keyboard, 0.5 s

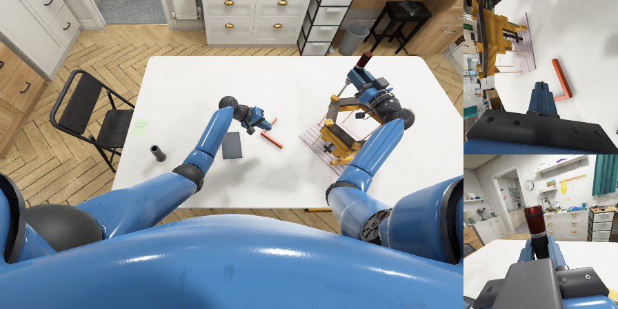R 460 488 572, -35 -2 94, 94 0 35, 30. L 161 696 477, 78 63 2, -63 78 -4, 2. Base. Head 0 64. Camera 826, 0 90 44, 100 0 0

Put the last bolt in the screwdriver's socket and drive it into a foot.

R> d1 f1 x30 L> d57 r28 s8 k27 q19 l15 x2
